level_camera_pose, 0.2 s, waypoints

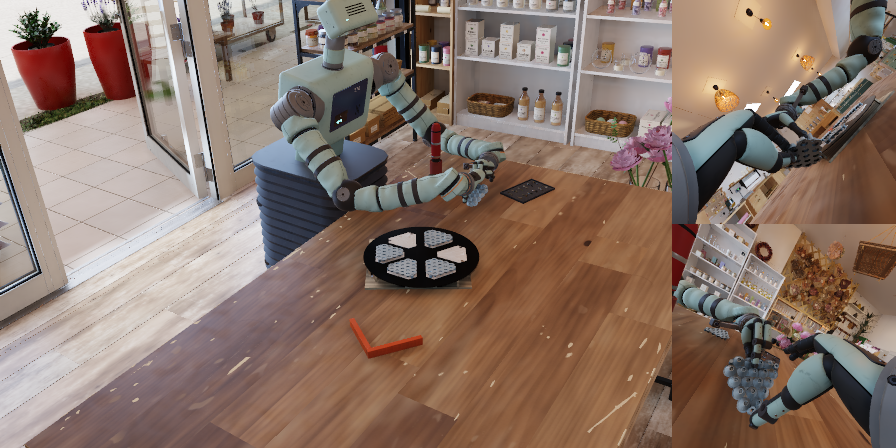R 351 904 1811, 21 81 55, 76 -49 43, 81, tips 13 -10 103, 18 90 104, 3 89 105. L 357 922 1864, -29 58 -77, 24 82 53, 0, tips 13 -33 104, 14 -44 105, 5 -37 57. Base. Camera 1007, -3 48 88, 100 7 0
R588726703521581555576451543081t500500500i500500500m500500500 L589730716471558423524582553000t500500500i500500500m500500500 B500500500

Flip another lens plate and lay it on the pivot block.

R587725702521582554576452544081t500501500 L589731716472558423524582553000t500496499i501504499 B501501499
